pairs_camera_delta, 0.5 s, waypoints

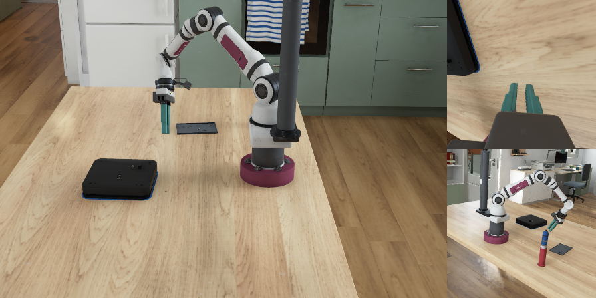R -198 -63 2166, 2 100 -10, 28 9 96, 13. Camera 893, 1 -91 -41

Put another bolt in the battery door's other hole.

position x=+38 y=-35 z=+108 rotation rx=+18.9 ry=-33.4 rz=-4.6
